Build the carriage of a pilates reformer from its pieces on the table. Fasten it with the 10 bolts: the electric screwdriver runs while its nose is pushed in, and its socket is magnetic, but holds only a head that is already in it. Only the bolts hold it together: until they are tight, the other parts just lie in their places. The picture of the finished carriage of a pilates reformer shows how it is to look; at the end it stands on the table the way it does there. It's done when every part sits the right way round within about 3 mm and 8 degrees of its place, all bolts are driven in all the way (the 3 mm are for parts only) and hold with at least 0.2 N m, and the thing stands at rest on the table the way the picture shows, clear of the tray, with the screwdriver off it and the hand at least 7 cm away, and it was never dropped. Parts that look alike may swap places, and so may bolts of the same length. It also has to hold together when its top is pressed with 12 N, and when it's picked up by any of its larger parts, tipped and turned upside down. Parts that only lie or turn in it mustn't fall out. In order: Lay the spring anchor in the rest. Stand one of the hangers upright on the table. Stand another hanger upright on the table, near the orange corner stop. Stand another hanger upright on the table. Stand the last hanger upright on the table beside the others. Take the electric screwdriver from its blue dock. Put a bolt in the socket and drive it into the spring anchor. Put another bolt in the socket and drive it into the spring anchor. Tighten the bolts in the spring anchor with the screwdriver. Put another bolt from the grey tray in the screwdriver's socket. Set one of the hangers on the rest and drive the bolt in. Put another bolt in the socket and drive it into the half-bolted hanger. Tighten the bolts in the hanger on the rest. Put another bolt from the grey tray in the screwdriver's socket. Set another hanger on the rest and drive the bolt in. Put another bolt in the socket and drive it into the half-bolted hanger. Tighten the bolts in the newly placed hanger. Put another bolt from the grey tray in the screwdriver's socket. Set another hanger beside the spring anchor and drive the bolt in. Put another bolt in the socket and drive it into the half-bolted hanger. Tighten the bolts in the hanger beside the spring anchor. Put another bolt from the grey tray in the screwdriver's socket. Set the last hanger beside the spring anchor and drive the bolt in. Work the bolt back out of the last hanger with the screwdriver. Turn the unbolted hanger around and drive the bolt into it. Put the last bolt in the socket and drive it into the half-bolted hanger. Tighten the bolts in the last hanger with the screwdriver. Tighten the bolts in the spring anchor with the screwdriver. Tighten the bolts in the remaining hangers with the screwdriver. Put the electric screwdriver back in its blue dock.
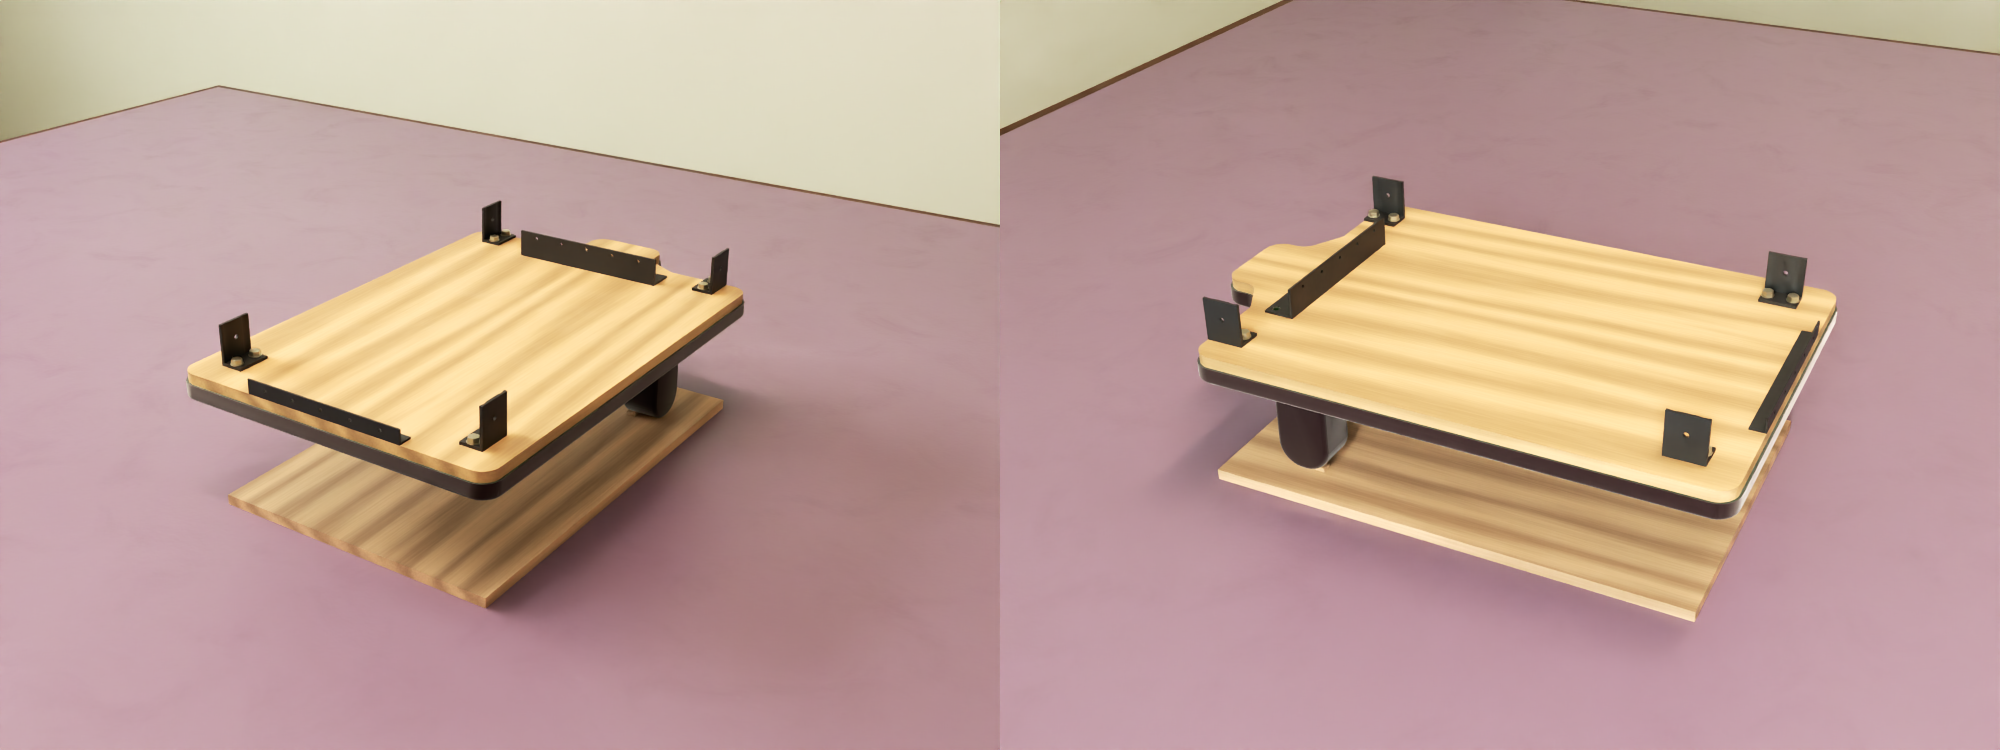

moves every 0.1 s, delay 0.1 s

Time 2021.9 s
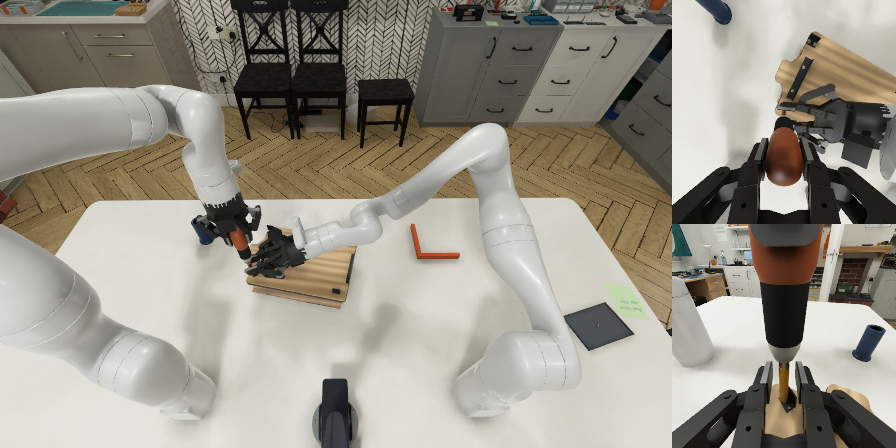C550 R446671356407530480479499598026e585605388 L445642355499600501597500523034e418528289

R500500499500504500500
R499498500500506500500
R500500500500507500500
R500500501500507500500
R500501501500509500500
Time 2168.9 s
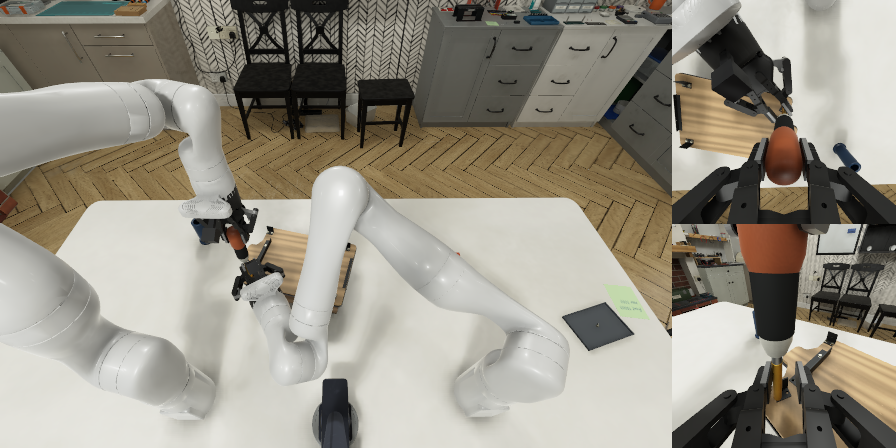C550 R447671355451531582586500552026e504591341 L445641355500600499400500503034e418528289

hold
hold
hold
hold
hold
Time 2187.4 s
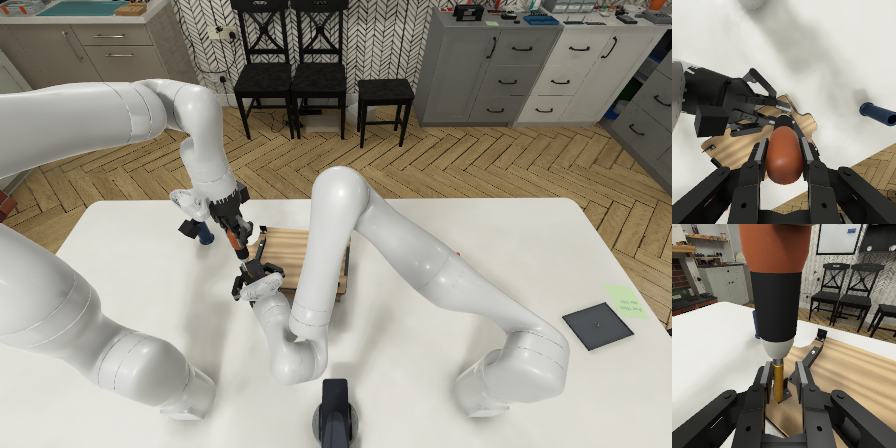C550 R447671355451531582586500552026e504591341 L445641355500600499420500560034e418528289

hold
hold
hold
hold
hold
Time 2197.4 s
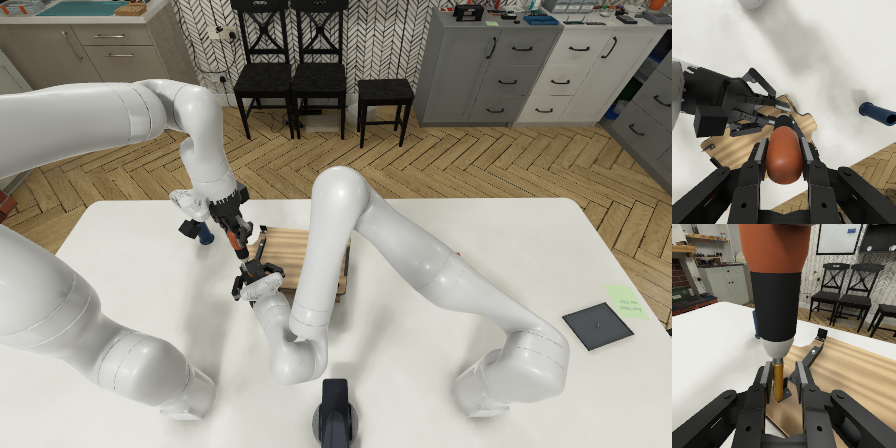C550 R447671355451531582586500552026e504591341 L445641355500600499420500560034e418528289

hold
hold
hold
hold
hold
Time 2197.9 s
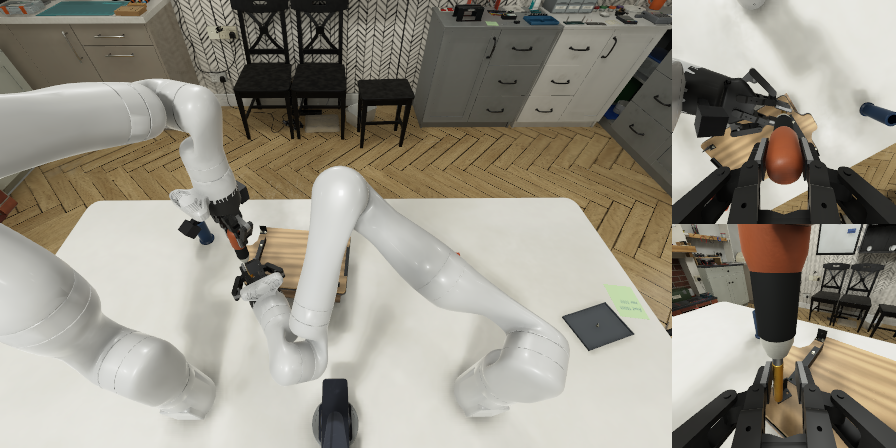C550 R447671355451531582586500552026e504591341 L445641355500600499420501560034e418528289

hold
hold
hold
hold
hold
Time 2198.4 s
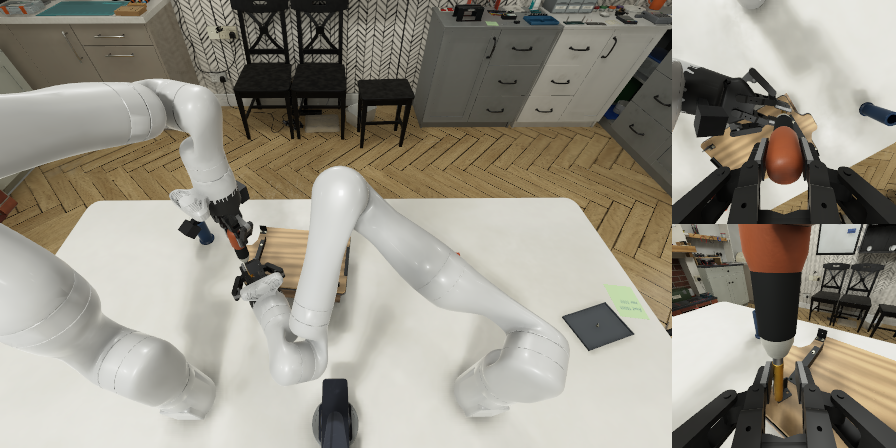C550 R447671355451531582586500552026e504591341 L445641355500600499420501560034e418528289

hold
hold
hold
hold
hold
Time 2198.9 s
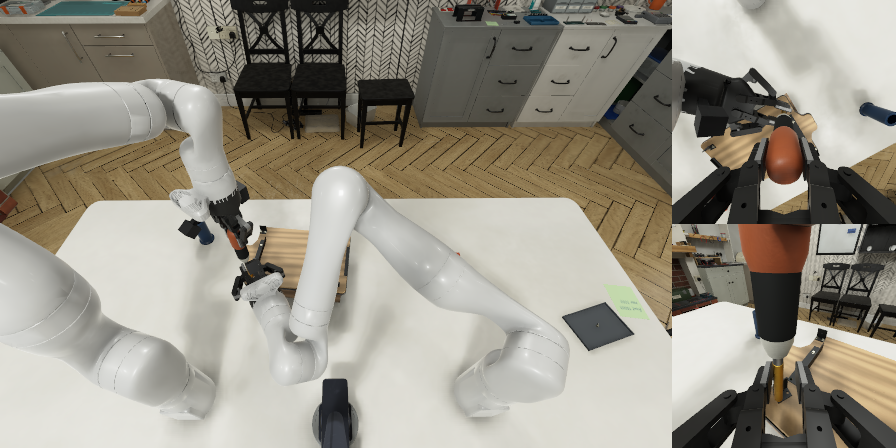C550 R447671355451531582586500552026e504591341 L445641355500600499420501560034e418528289

hold
hold
hold
hold
hold
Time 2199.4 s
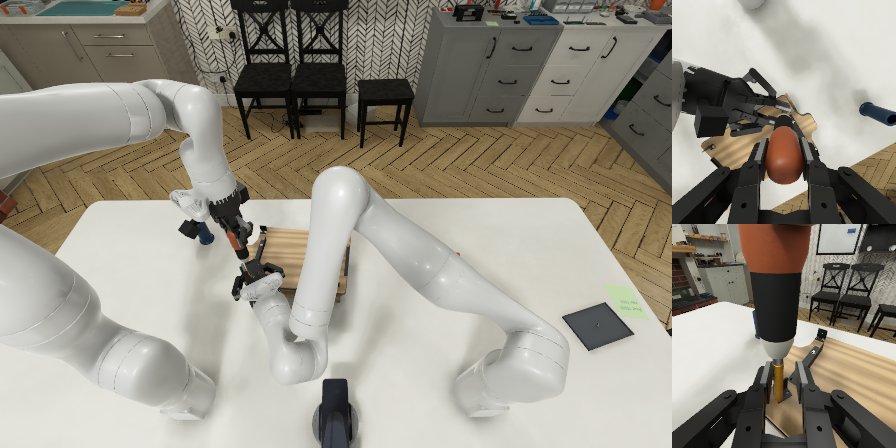C550 R447671355451531582586500552026e504591341 L445641355500600499420500560034e418528289

hold
hold
hold
hold
hold
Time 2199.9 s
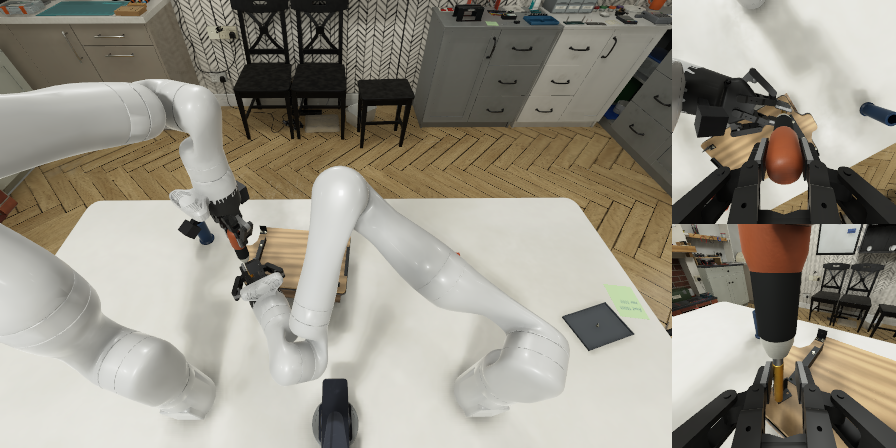C550 R447671355451531582586500552026e504591341 L445641355500600499420501560034e418528289

hold
hold
hold
hold
hold
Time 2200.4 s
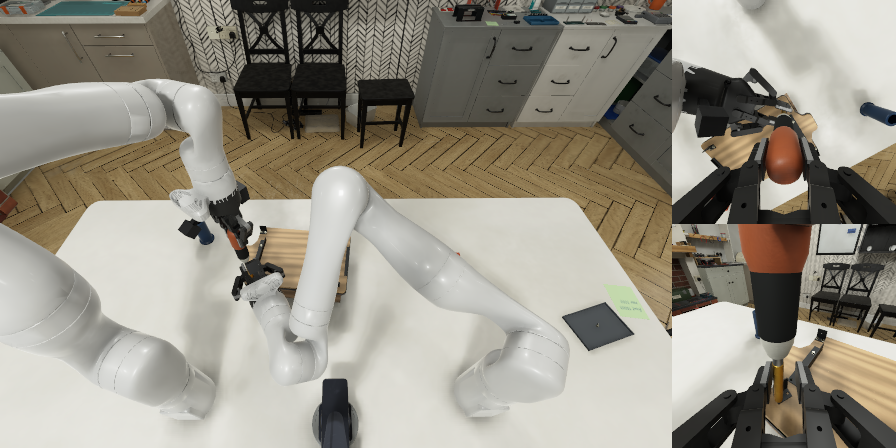C550 R447671355451531582586500552026e504591341 L445641355500600499420501560034e418528289

hold
hold
hold
hold
hold
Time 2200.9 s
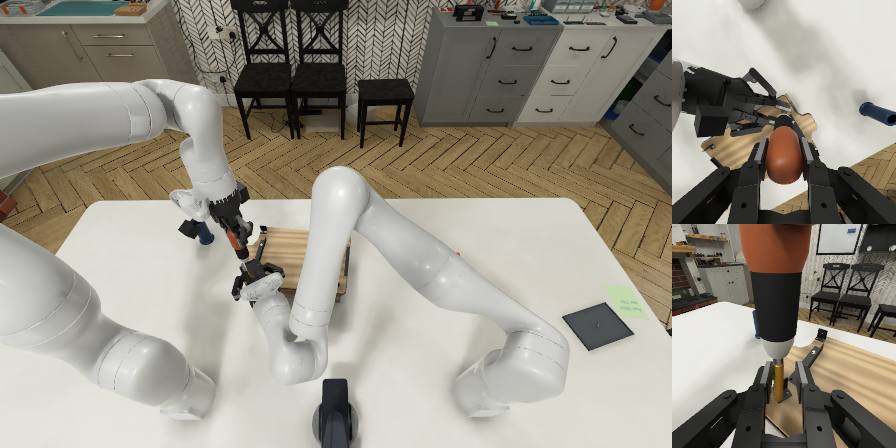C550 R447671355451531582586500552026e504591341 L445641355500600499420500560034e418528289

hold
hold
hold
hold
R501500499500500500516
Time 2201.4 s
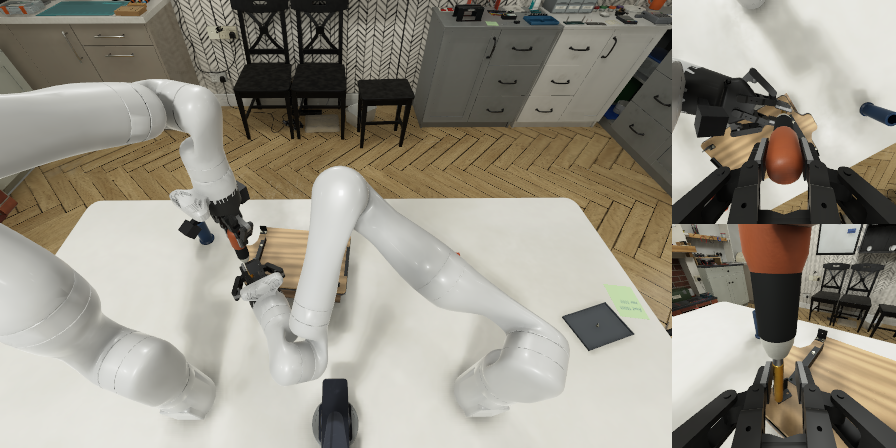C550 R447671355451531582586500552026e504591341 L445641355500600499420501560034e418528289

R502499497500499499500
R503499493498496498500
R504497490495492496500
R506497490494490494500e524478515
R506496489494489493500
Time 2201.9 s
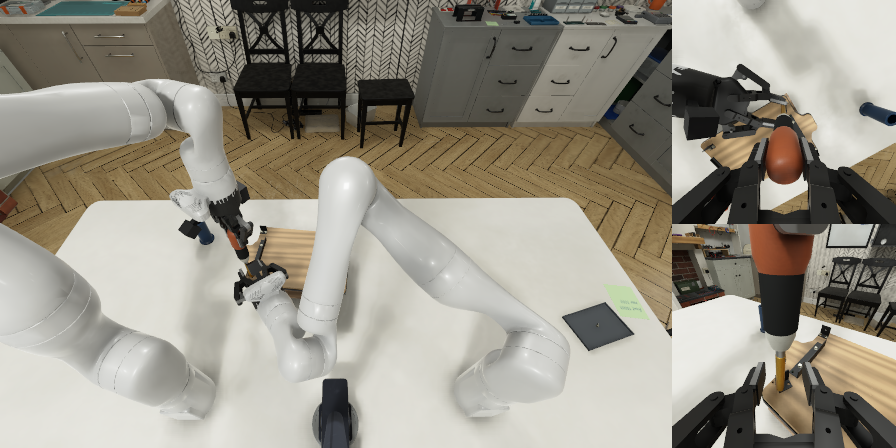C550 R448670352446536576581498558042e507588342 L445641355500600499420501560034e418528289

R508497490493488493500
R510494492493488493500
R514494494493488493500
R514492494493488493500e549471517
R516492496492488493500
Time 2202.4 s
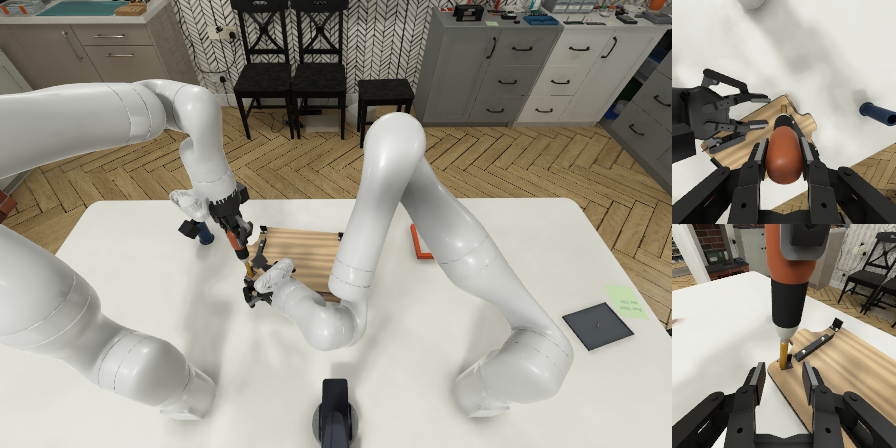C550 R453667347437551559567497574042e524574349 L445641355500600499420501560034e418528289

R516492495492488493500
R516493496493489493500
R514493495494489494500e550478504
R512493496495491495500
hold
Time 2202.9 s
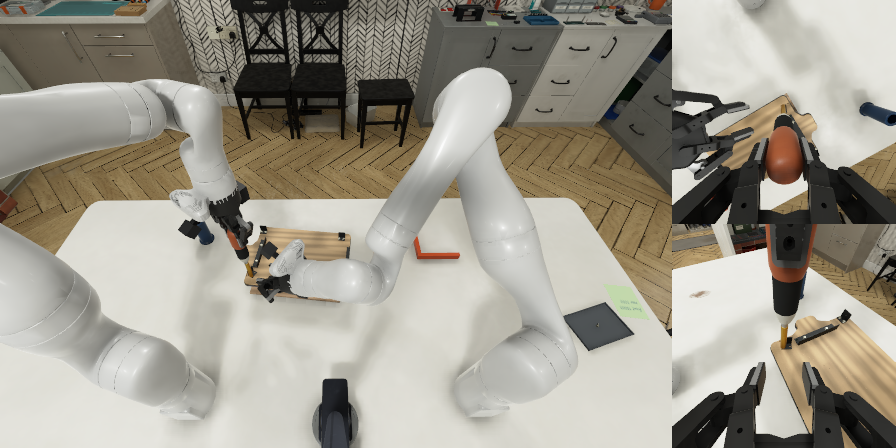C550 R461664345435564541552499585042e551560354 L445641355500600499420501560034e418528289

R501499500498499499500
hold
hold
hold
hold
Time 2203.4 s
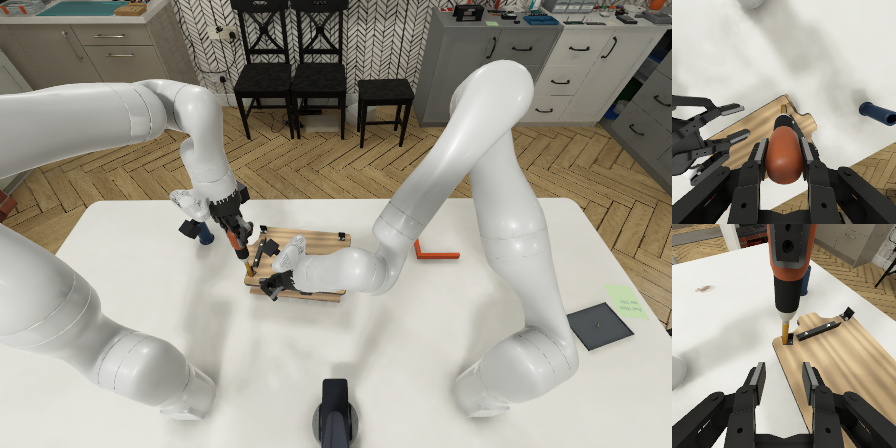C550 R462663344435566536548500588042e557557354 L445641355500600499420500560034e418528289

hold
hold
hold
Re499491489
Re497483477
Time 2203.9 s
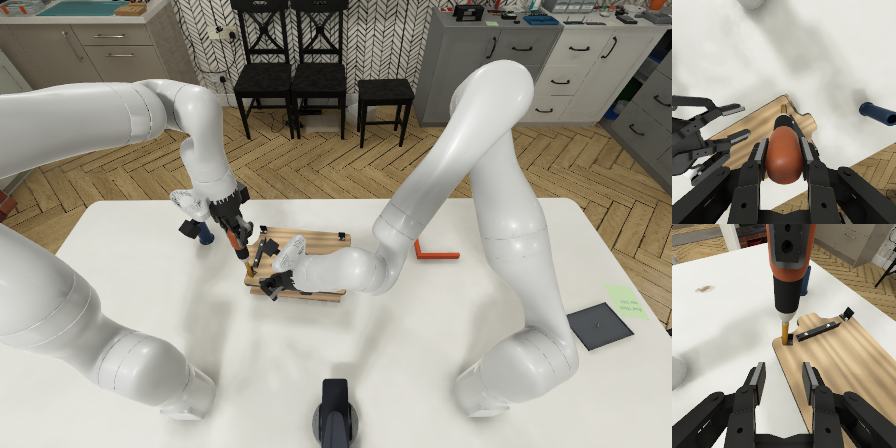C550 R462663344435567536548500587042e557557354 L445641355500600499420501560034e418528289

Re496480472
Re496482472
Re496483473
Re495485474
Re495487475
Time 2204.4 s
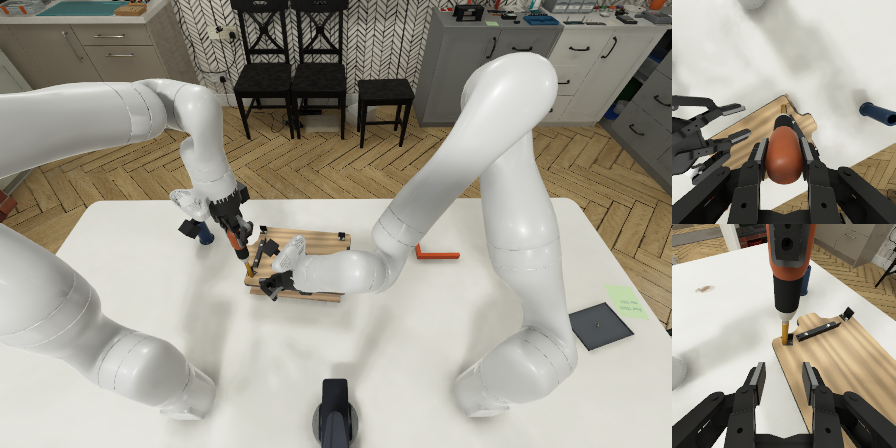C550 R462663344435566536548500587042e554548341 L445641355500600499420501560034e419528289

Re495488476
Re495490477
Re495491477
Re495492478
Re494493479
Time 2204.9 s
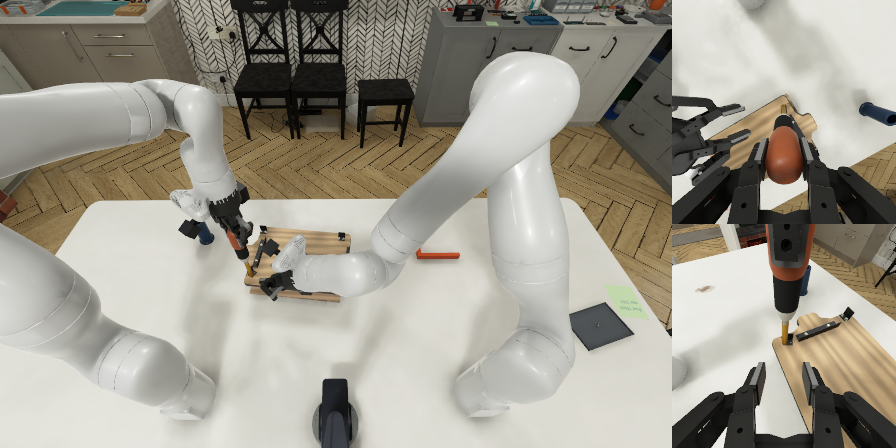C550 R462663344435566536548500588042e551543329 L445641355500600499420501560034e418528289

Re494494480
Re494495481
Re495495482
Re495496482
Re494497483
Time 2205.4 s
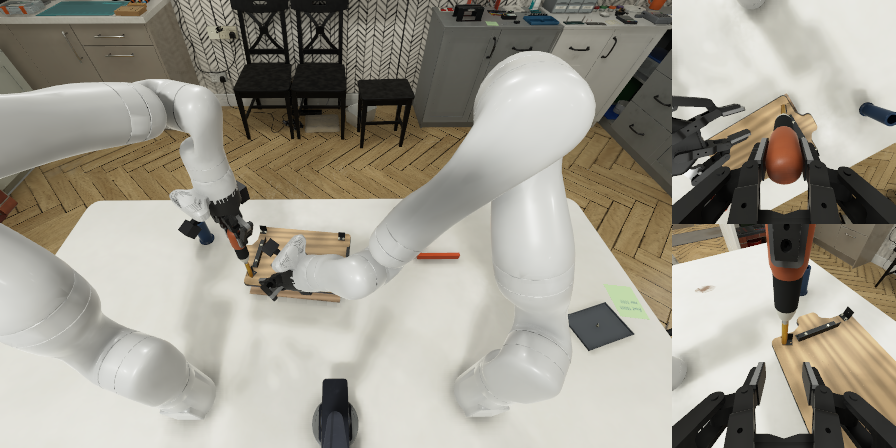C550 R462663344435567536548500588042e548540318 L445641355499600499420500560034e418528289

Re495497484
hold
hold
hold
hold
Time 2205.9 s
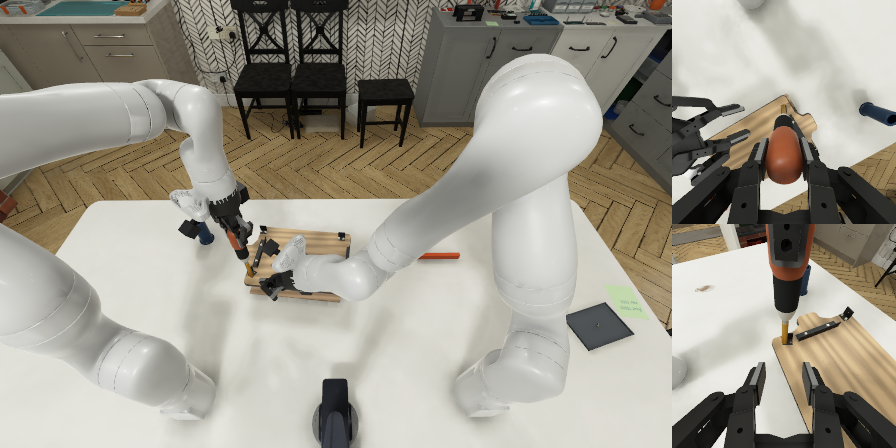C550 R462663344435567536548500588042e546539313 L445641355500600499420500560034e418528289

hold
hold
hold
hold
hold
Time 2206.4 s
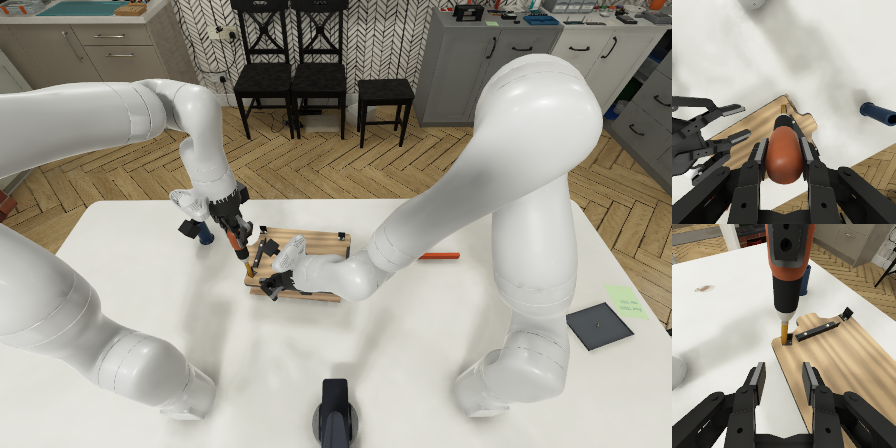C550 R462663344435567536548500587042e546539313 L445641355500600498420501560034e418528289

hold
hold
hold
hold
hold
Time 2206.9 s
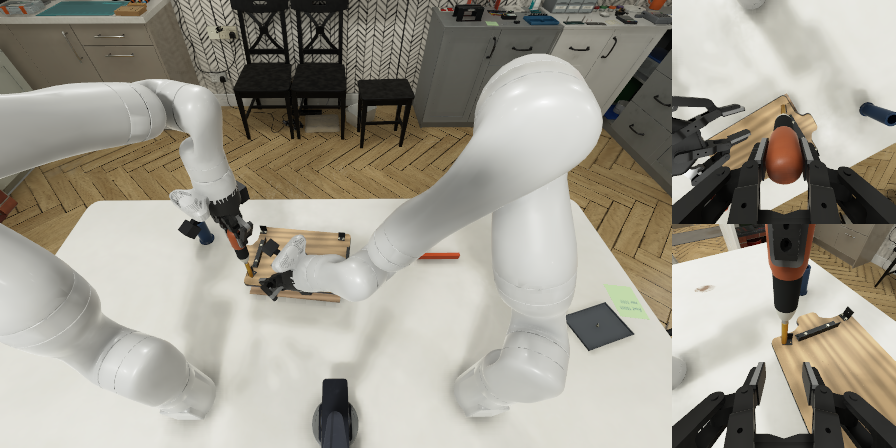C550 R462663344435567536548500587042e546539313 L445641355500600499420501560034e418528289

hold
hold
hold
hold
hold
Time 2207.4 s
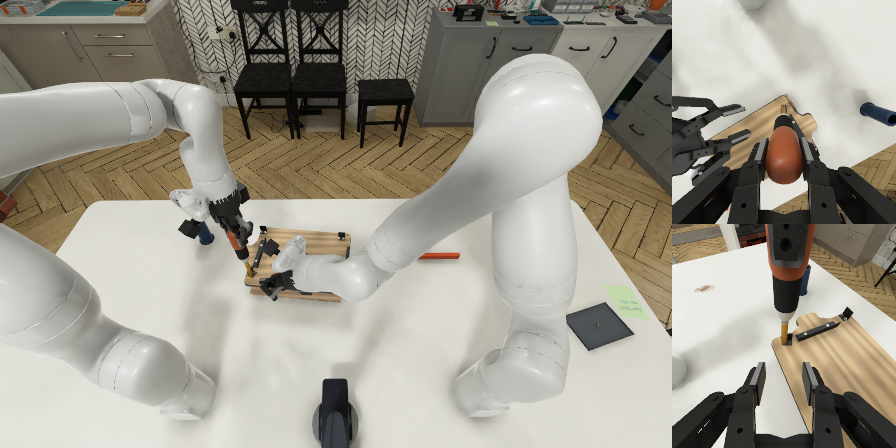C550 R462663344435567536548500587042e546539313 L445641355500600498420501560034e419528289

hold
hold
hold
hold
hold
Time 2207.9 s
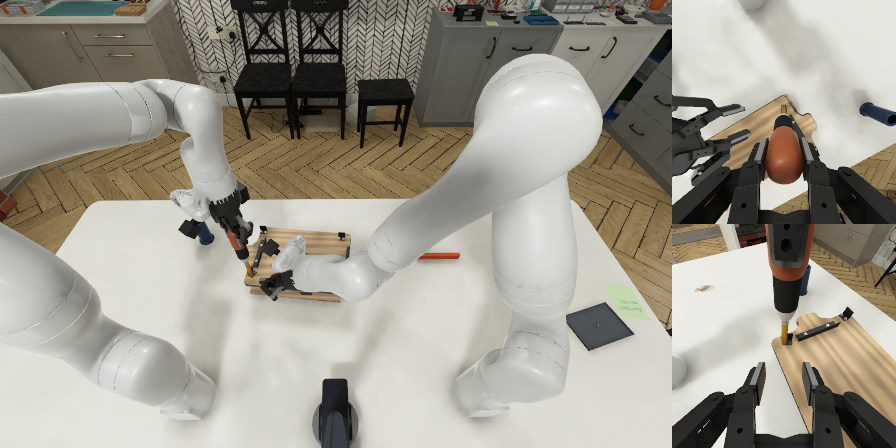C550 R462663344435567536548500587042e546539313 L445641355500600499420500560034e419528289

hold
hold
hold
hold
hold
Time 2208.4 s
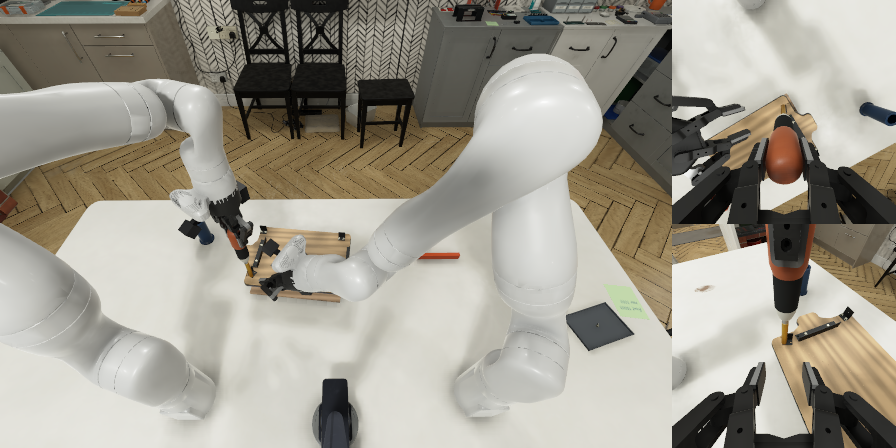C550 R462663344435567536548500587042e546539313 L445641355500600499420501560034e418528289

hold
hold
hold
hold
hold
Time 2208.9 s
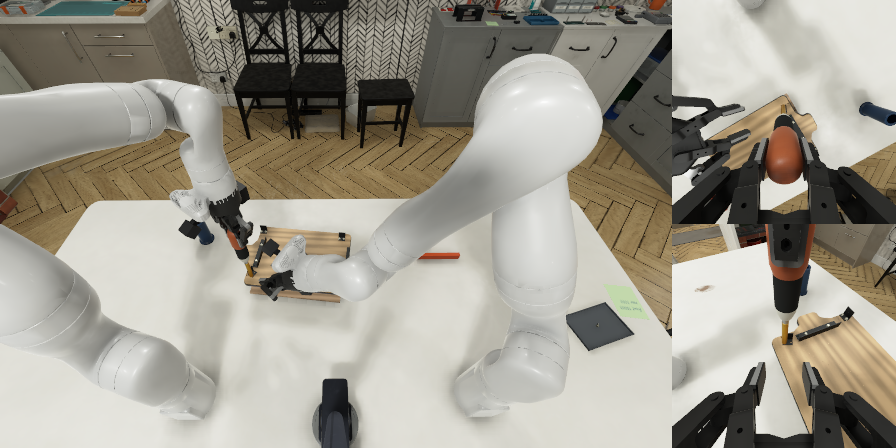C550 R462663344435567536548500587042e546539313 L445641355500600499420501560034e418528289

hold
hold
hold
hold
hold
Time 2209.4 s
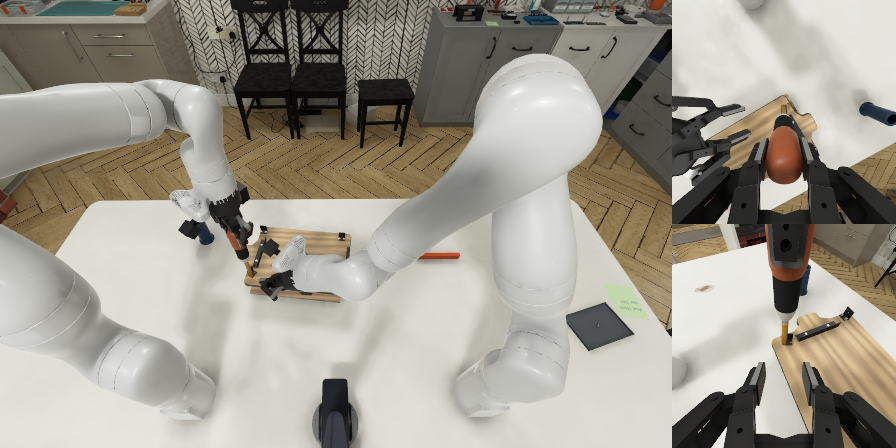C550 R462663344435567536548500587042e546539313 L445641355500600499420501560034e418528289

hold
hold
hold
hold
hold
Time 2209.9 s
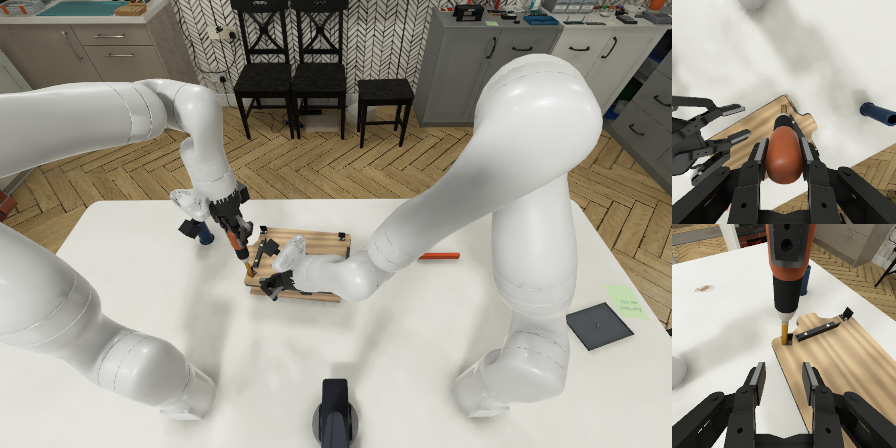C550 R462663344435567536548500587042e546539313 L445641355500600499420501560034e419528289

hold
hold
hold
hold
hold
